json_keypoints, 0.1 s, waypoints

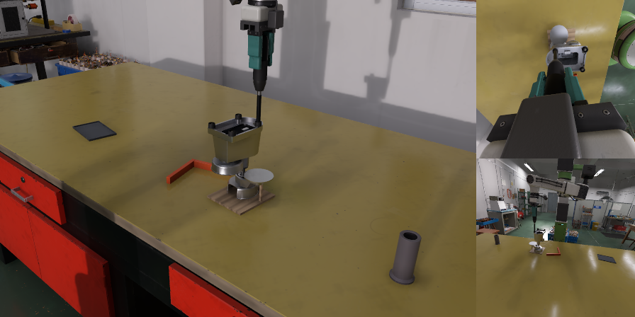R 669 -188 1109, -1 -1 -100, -99 -10 1, 33. Base. Camera -114 -842 1346, 67 61 -43, 68 -73 2
{"arm": {"points": [669.7, -187.4, 1228.6, 695.1, -185.5, 1108.4, 642.9, -190.9, 1108.8]}, "base": [0.0, 0.0, 0.000]}

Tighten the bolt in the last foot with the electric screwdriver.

{"arm": {"points": [669.8, -186.2, 1225.8, 679.2, -185.8, 1105.8, 659.1, -187.8, 1105.9]}, "base": [0.0, -0.5, 0.000]}
